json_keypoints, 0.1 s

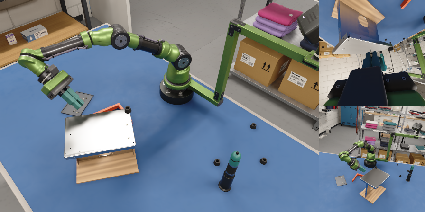R 485 -35 239, -25 73 -64, -95 -32 0, 6. Camera 737 625 913, -49 -49 -72, -72 70 1
{"arm": {"points": [515.2, -122.7, 316.1, 497.4, -31.1, 239.5, 472.7, -39.6, 239.5]}}

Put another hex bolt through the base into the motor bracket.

{"arm": {"points": [531.6, -116.5, 308.6, 516.7, -14.2, 247.0, 497.2, -19.0, 247.0]}}
